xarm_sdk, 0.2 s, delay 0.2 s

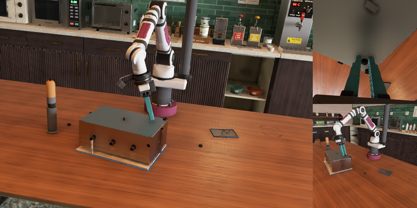R 416 18 899, -7 28 -96, -97 -26 0, 15. Camera 1500 181 1355, -93 -13 -35, -16 98 8
arm.set_servo_cartesian([416.0, 17.6, 899.0, -179.8, 17.0, -75.1])
arm.set_gripper_position(162)

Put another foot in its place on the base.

arm.set_servo_cartesian([442.7, 22.0, 905.5, -177.9, -3.1, -72.1])
arm.set_gripper_position(100)
